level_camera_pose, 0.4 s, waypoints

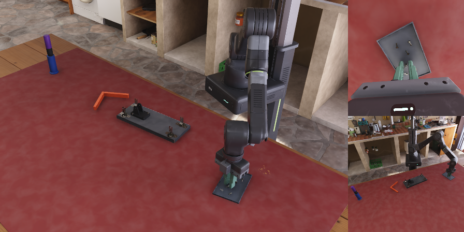R 194 951 917, 0 100 0, 68 0 -74, 13. Base. Camera 971, 0 59 81, 100 0 0
R548738479500600500568500426013 B500500500

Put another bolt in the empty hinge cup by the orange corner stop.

R549731479499600501570502429013
